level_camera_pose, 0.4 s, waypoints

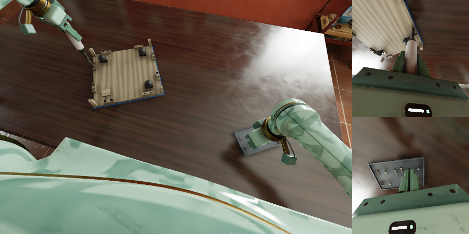R 278 532 155, 0 100 0, -92 0 -39, 3. L -385 381 526, 14 95 27, -89 0 45, 30. Base. Camera 1323, 0 90 44, 100 0 0
R569633289500600500408500461003 L404595381514595527411500545030 B500500500

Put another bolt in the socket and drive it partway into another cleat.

R569633289500600501408500461005 L404595381513595527411500545000 B500499500
